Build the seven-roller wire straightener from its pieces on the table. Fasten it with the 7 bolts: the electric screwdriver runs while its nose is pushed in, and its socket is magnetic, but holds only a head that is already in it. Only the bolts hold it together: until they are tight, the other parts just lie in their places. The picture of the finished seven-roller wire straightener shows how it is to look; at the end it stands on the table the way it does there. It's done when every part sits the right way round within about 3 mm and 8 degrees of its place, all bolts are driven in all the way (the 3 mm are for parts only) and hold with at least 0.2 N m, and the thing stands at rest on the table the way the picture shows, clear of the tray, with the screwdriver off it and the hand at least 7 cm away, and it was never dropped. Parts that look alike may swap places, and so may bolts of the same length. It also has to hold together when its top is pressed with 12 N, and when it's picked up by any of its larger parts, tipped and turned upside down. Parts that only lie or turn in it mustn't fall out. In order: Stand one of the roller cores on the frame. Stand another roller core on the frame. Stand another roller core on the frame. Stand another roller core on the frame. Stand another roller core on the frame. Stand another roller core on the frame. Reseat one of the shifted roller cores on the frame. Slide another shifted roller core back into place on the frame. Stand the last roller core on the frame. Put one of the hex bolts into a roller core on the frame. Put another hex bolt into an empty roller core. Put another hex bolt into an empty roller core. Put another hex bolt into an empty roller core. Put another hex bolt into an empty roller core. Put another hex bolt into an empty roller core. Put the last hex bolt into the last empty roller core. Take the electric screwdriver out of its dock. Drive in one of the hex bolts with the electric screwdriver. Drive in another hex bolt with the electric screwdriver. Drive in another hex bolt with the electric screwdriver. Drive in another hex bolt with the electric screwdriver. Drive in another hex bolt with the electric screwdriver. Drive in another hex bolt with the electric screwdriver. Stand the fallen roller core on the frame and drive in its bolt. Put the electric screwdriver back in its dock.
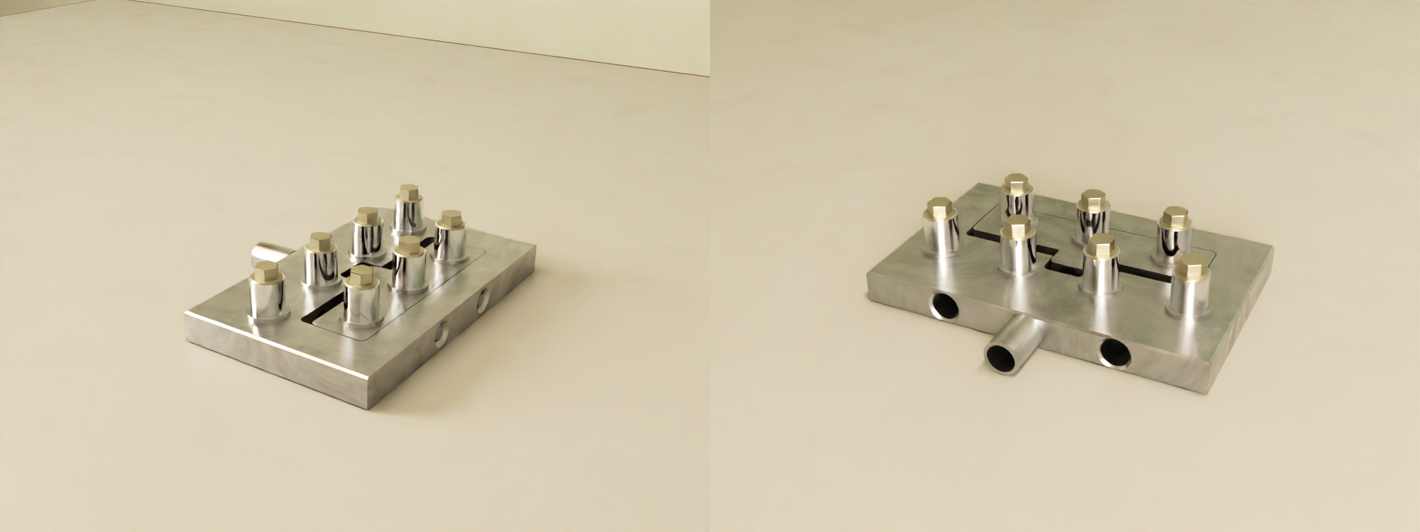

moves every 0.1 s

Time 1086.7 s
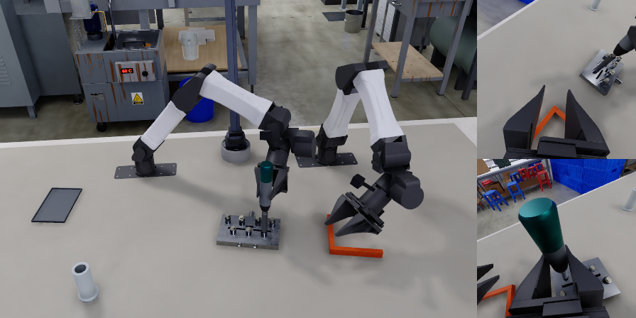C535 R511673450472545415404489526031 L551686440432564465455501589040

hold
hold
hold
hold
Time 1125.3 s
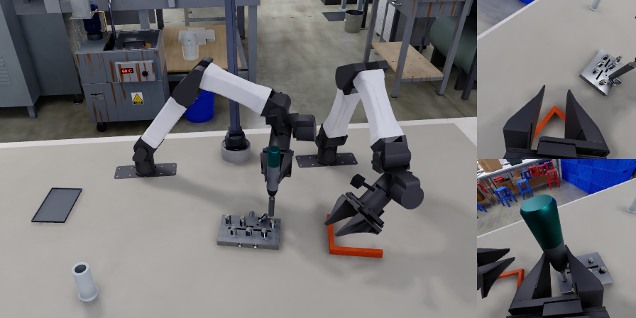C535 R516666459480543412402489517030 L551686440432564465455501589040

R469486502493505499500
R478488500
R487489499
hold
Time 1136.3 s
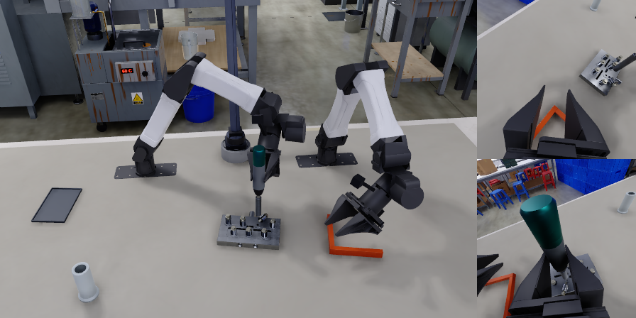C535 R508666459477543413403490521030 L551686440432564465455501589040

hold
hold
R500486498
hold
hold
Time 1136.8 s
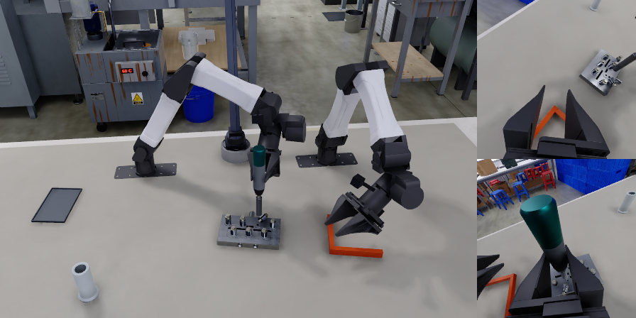C535 R508666459477543413403491521030 L551686440432564465455501589040

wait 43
R499487498
R498486498
R497485498
R497483498
R496482498
R496481497
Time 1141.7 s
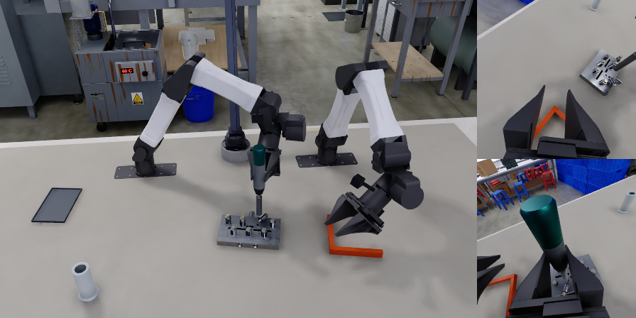C535 R508665459477543413403491521030 L551686440432564465455501589040

hold
hold
hold
hold
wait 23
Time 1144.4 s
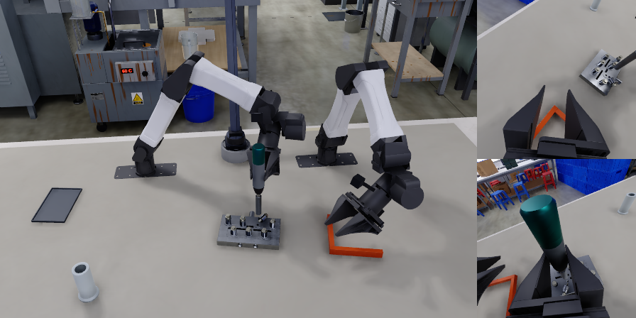C535 R508664458477543413403491521030 L551686440432564465455501589040

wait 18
R498487498
R498488498
R498489497
R498491497
R498491496
R499491496
hold
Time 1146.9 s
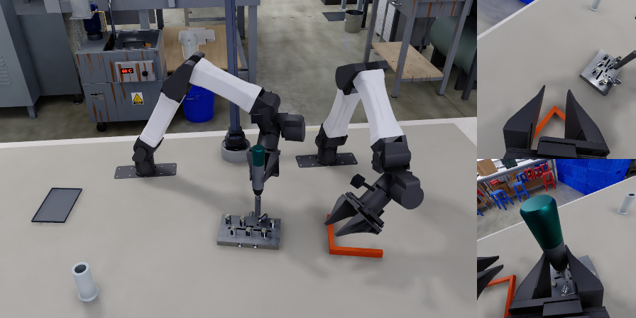C535 R507665458477543413403490521030 L551686440432564465455501589040

hold
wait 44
R498489500
R498489501
R497490503
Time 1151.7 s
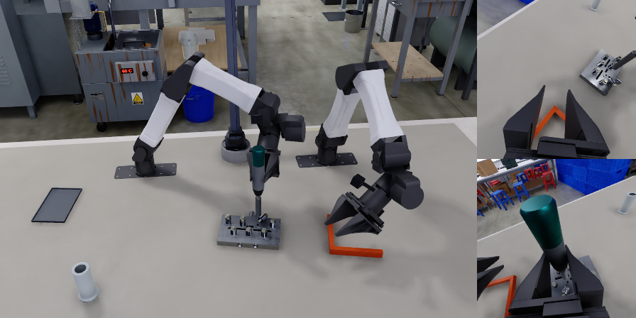C535 R508666458477543412403491521030 L551686440432564465455501589040

R497491505
R497492506
R498493505
R498494502
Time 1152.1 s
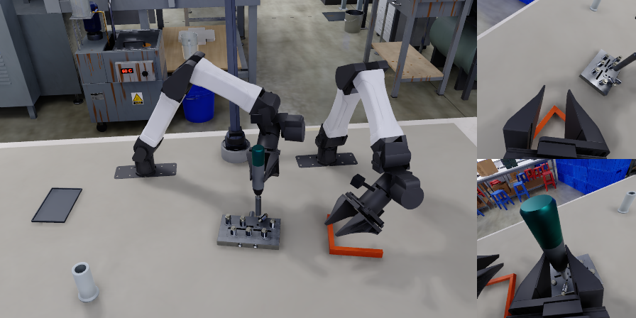C535 R508666460478543412402491520030 L551686440432564465455501589040

R499494500
hold
hold
hold
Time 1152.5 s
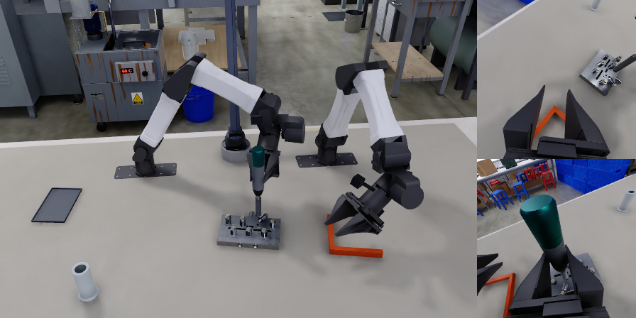C535 R508667460477543413403491521030 L551686440432564465455501589040

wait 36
R499490499
hold
R500491499
R500492499
R500493499
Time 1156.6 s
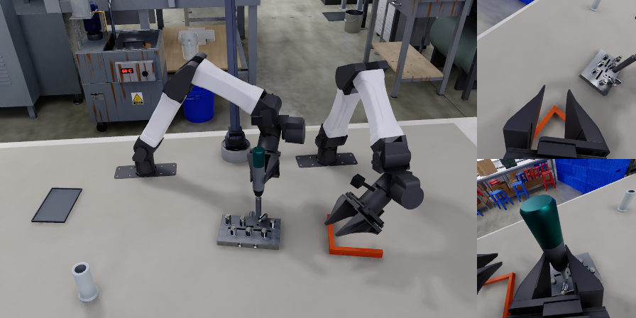C535 R508668460477543413403491521030 L551686440432564465455501589040

R500493498
R500494498
R500497499496500500500
R500499499497500500500
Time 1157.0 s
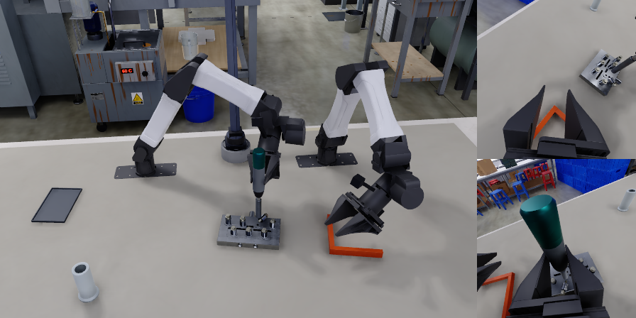C535 R508669460477543413403490521030 L551686440432564465455501589040

R500500500498500501500
R501502500500499501500
R501509502504499502500
R501516503507499502500
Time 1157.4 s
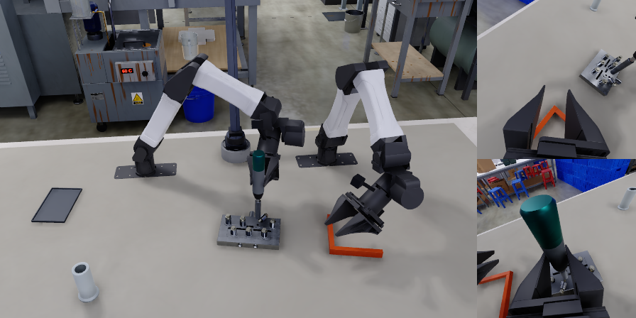C535 R508671460477545414403489520030 L551686440432564465455501589040

R502518504508499501500
R501517504508499502500
R501511503
R502510502
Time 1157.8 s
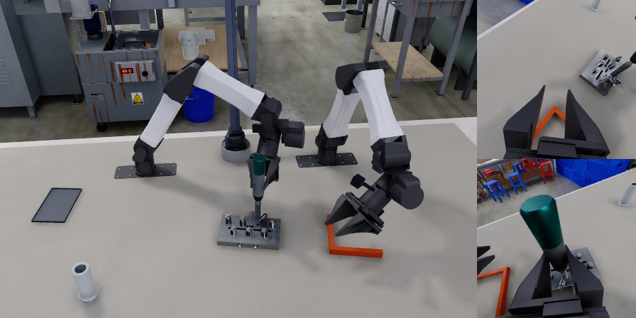C535 R508674461477549416403487519030 L551686440432564465455501589040

hold
R502504500501499500500
hold
hold
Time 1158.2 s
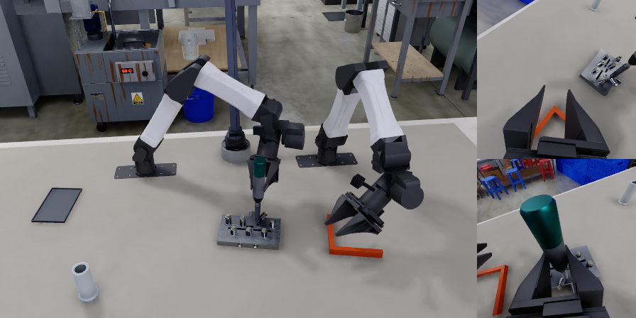C535 R508675461477550417403486519030 L551686440432564465455501589040

hold
hold
R502499500499500500500
hold
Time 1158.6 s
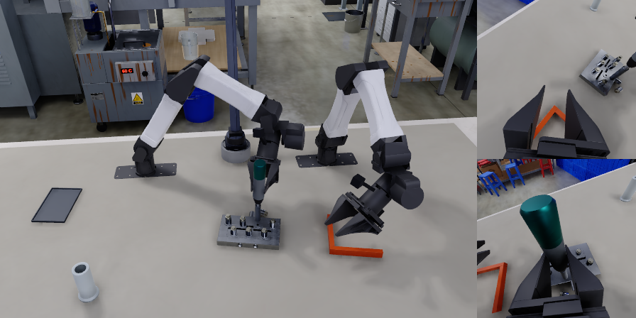C535 R508677462477552418403486518030 L551686440432564465455501589040

hold
hold
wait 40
R500493498496500500500
R500491498495500500500
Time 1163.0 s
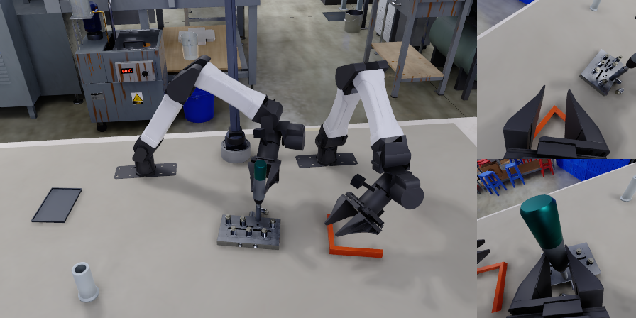C535 R509677462477553418403486518030 L551686440432564465455501589040

R499486497493500500500
R499482496491501500500
R499477496489501500500
R498472495487501500500
R498469495486501500500
R497467495485502499500
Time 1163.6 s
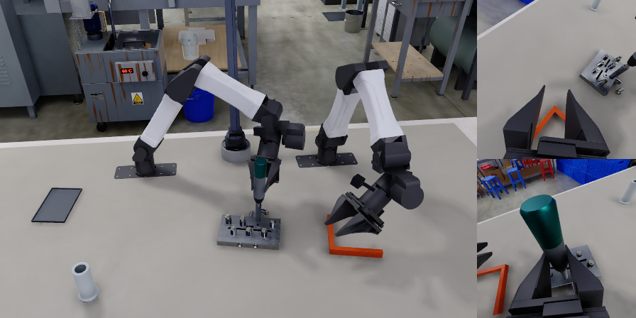C535 R509675461477549416403487519030 L551686440432564465455501589040

R497468496486502499500
R498469496487502499500
R498471497
R498473497
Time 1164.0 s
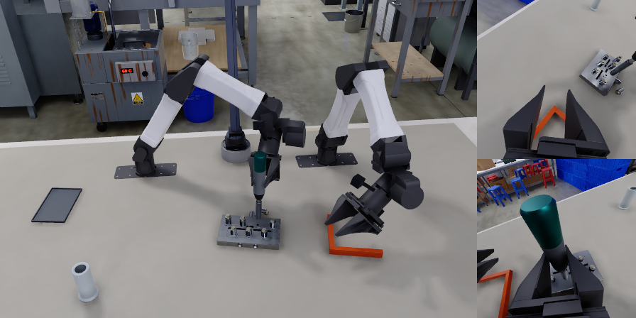C535 R509670460477544413403489520030 L551686440432564465455501589040

R498475497
R498477497
hold
hold
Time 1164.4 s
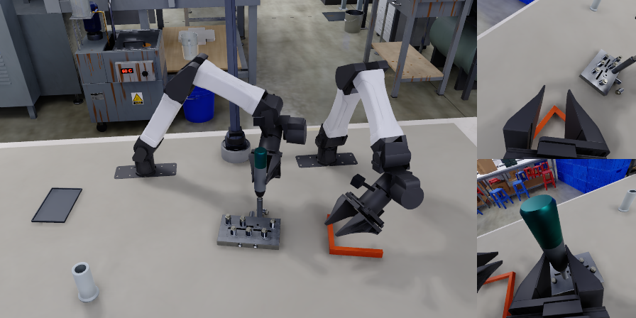C535 R509668460477543413403490521030 L551686440432564465455501589040

hold
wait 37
R497485498
R497486498
R496487498
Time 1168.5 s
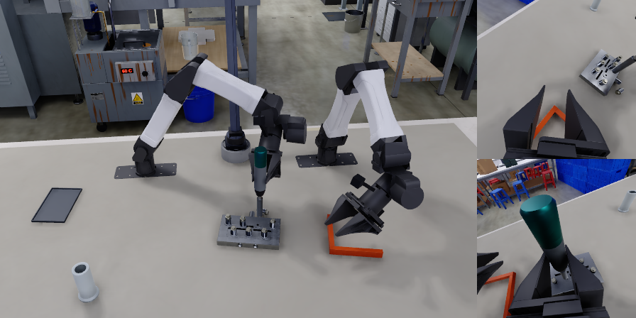C535 R509667460477543413403490521030 L551686440432564465455501589040

hold
hold
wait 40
R499486497
R498487497
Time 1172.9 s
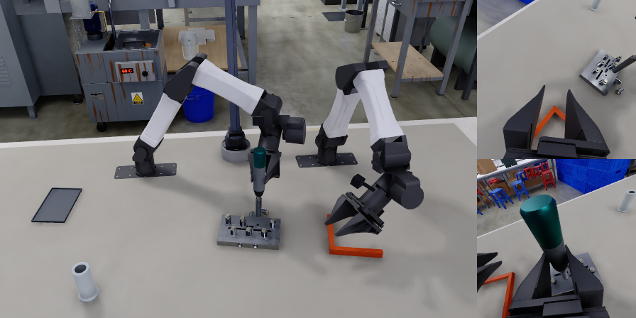C535 R508668460477543413403490521030 L551686440432564465455501589040

R499488497
hold
R500489498
R500490498
R499493499495500501500
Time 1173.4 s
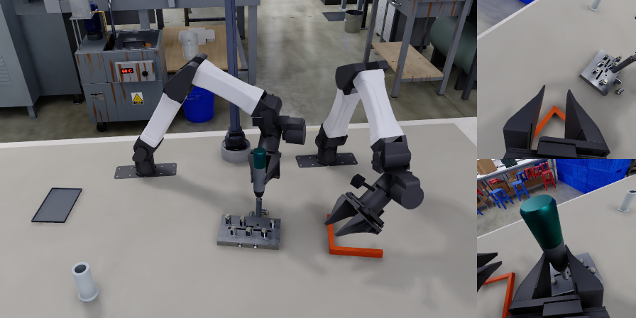C535 R508668459477543413403490521030 L551686440432564465455501589040

R499496499497500501500
R500497499
R500495499498500501500
R500495499
R499495499
R499500500501500501500
R499506501504499501500
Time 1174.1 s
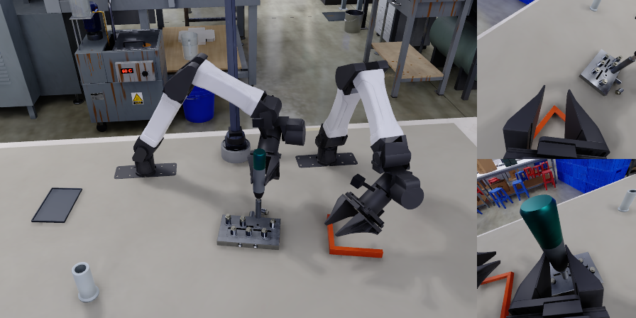C535 R508669459477544413403489521030 L551686440432564465455501589040

R499512502507499501500
R500516503508499501500
R501513503507499501500
R501508501
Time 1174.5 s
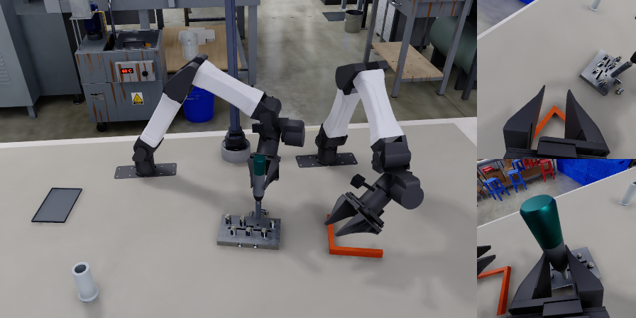C535 R508673460477551417403488519030 L551686440432564465455501589040

R500504500
hold
R500498498498500502500
R500497498497500502500
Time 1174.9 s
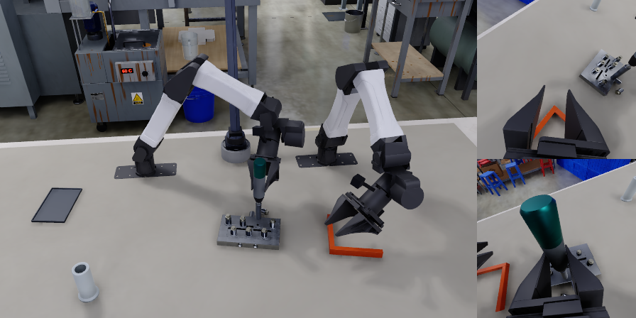C535 R508675461478553418403487518030 L551686440432564465455501589040

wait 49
R499493498496500501500
R499490497495500501500
R499486497493500501500
R499481496491500501500
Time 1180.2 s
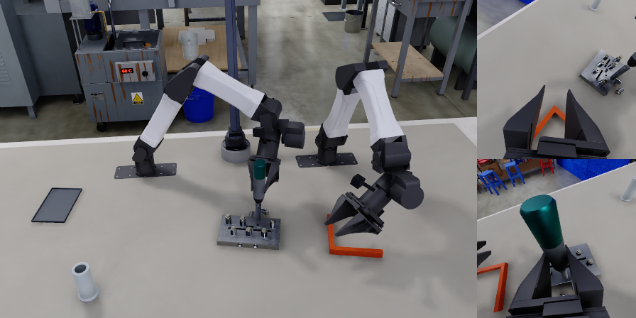C535 R508676461478553418403486518030 L551686440432564465455501589040

R498476495488501501500
R498471494486501500500
R497468494485502500500
R497467494485502499500
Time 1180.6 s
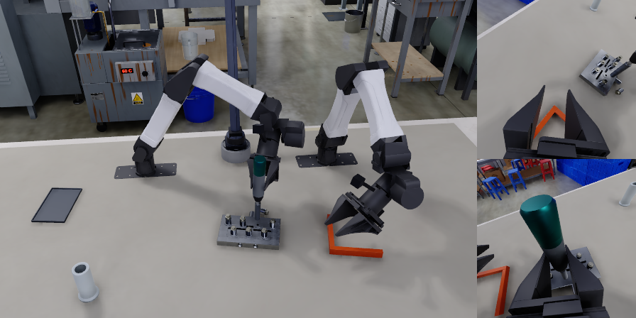C535 R508673460477549416403487519030 L551686440432564465455501589040

R498468495486502499500
R497469496487502499500
R498471497
R498473497
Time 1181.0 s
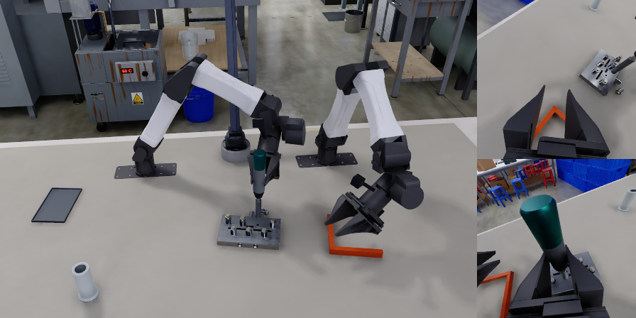C535 R508668459477544413403489520030 L551686440432564465455501589040

R498475497
R497477497
R497479497
R497482497493501501500
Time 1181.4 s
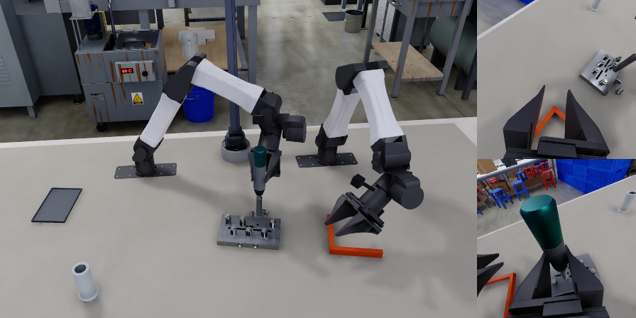C535 R508666459477544413403490521030 L551686440432564465455501589040

R497483498
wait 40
R498486499
R498487500
R498489501
R498492502
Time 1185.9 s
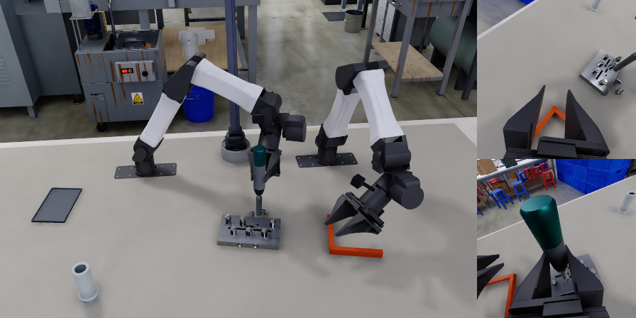C535 R508666459477543413403490520030 L551686440432564465455501589040

R498493501
R498494501
R499493500
hold
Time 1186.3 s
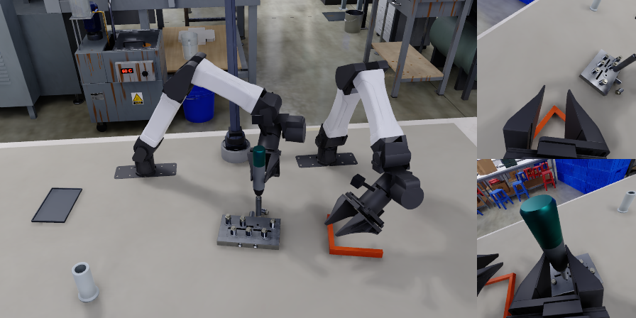C535 R508667460477543413403490520030 L551686440432564465455501589040

R499491499
hold
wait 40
R499491498
R499492498
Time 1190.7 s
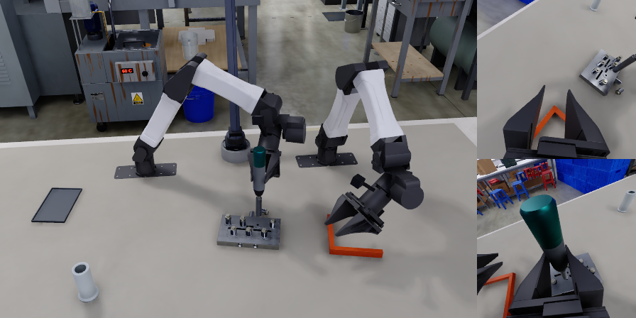C535 R508667460477543413403490521030 L551686440432564465455501589040

R500493498
R500494499
R501495499494501501500
R500497499495501501500
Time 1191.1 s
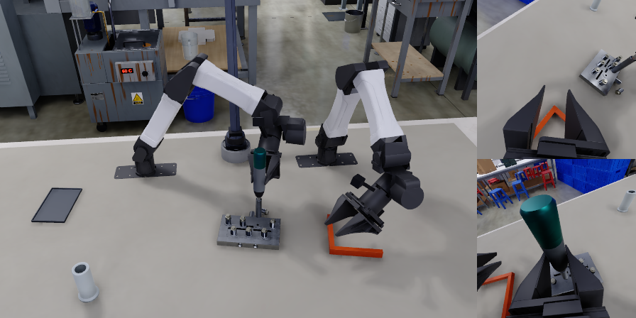C535 R509668460477543413403489520030 L551686440432564465455501589040

R500499499497500501500
R499498500497500500500
R499496499498500500500
hold
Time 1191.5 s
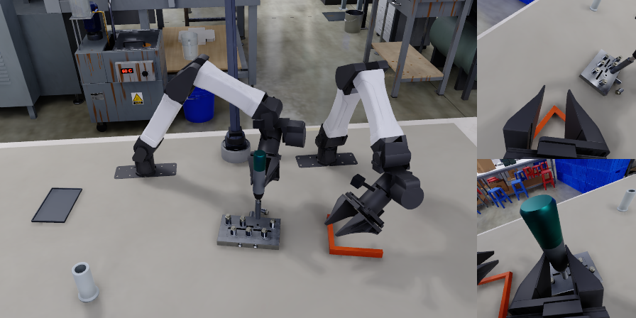C535 R508670460476544413403488521030 L551686440432564465455501589040

R499492498
R499491498
R499490498
R499493499499500500500
R499500501501500500500
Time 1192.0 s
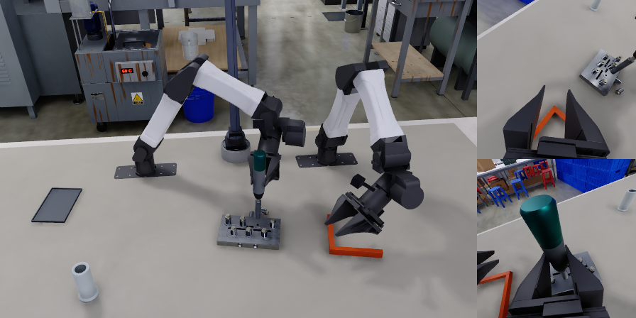C535 R508670460476544413403488521030 L551686440432564465455501589040

R500507502505499500500
R500513503507499500500
R500514503507499501500
R501509502505499500500
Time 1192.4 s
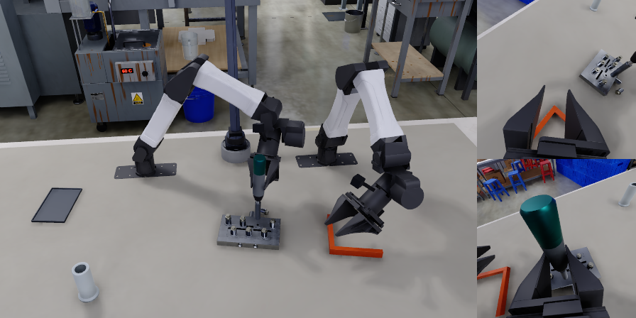C535 R508673460477550416403487519030 L551686440432564465455501589040

hold
R501500499500500501500
hold
R500497498497500502500
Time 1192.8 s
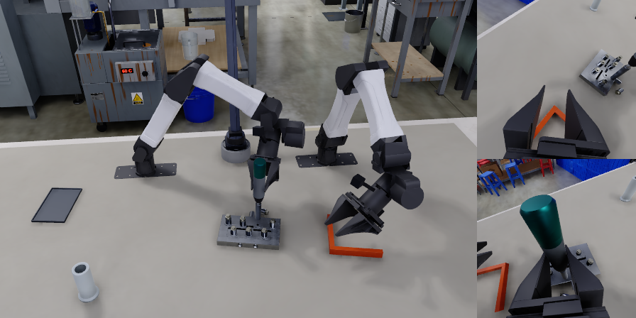C535 R508676461477553418403487519030 L551686440432564465455501589040

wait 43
R500493498
R500491497495500501500
R499488496494500501500
R499483496492500501500
R498478495489501500500
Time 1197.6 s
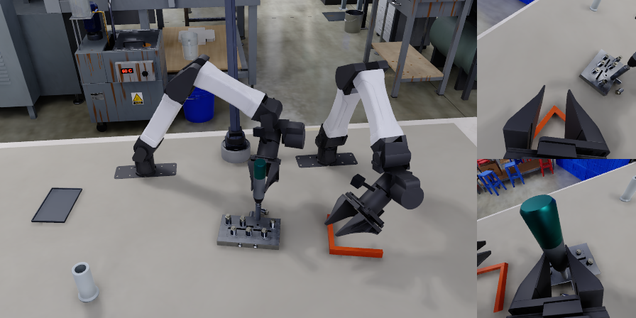C535 R508676461477553418403486518030 L551686440432564465455501589040

R498473495487501500500
R498469494486501500500
R497467494485502500500
R497467495485502499500
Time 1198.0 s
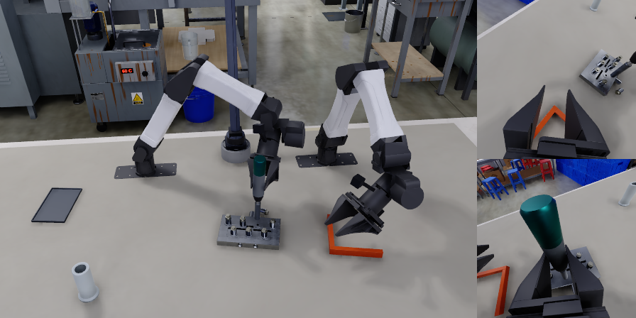C535 R508673460477549416403487519030 L551686440432564465455501589040

R497469496486502499500
R497471496
R498472496
R498474496
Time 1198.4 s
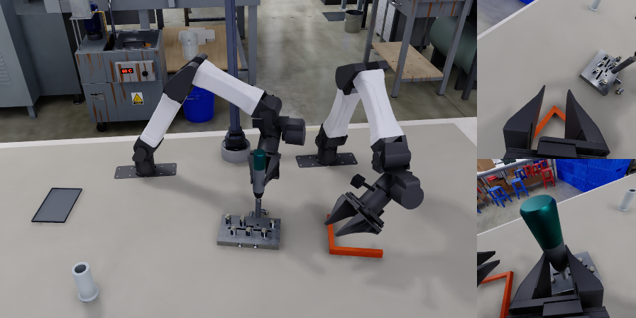C535 R508669459477544413403489520030 L551686440432564465455501589040

R498476497492501501500
R498479497
R498481498
hold
